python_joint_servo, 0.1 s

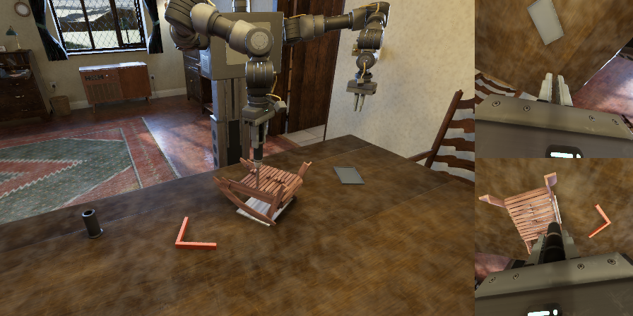R joints 106 16 -124 81 -62 20 -55, 605 -189 306, 1 1 -100, 50 -87 -1, 30. L joints 110 58 -125 119 -69 1 -99, 431 401 282, 0 0 -100, -92 -40 0, 9. Torso joints 865. Base. Camera 1287 -552 657, -81 34 -47, 40 92 -2
right.servo_j([1.850, 0.281, -2.162, 1.405, -1.089, 0.342, -0.962])
right.gripper.move(0.030)
left.servo_j([1.918, 1.012, -2.178, 2.069, -1.210, 0.015, -1.723])
left.gripper.move(0.009)
torso.move(0.865)
base.move(0.000, 0.000, 0.000)

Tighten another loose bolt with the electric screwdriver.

right.servo_j([1.847, 0.280, -2.163, 1.403, -1.087, 0.341, -0.963])
right.gripper.move(0.000)
left.servo_j([1.919, 1.013, -2.178, 2.070, -1.211, 0.015, -1.722])
